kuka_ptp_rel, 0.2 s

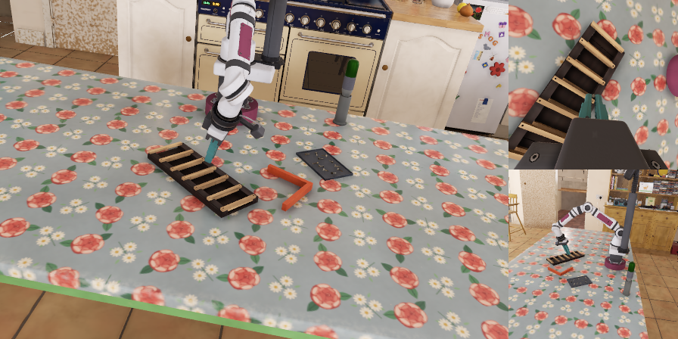R joints -8 53 80 -35 83 90, 391 12 59, -35 -24 -91, -93 21 30, 6. Camera 1395 191 644, -86 -6 -51, -13 98 12

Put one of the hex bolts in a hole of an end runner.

PTP_REL {A1 2.90, A2 0.21, A3 0.21, A4 -5.76, A5 0.19, A6 10.87}
GRIP(4.4)
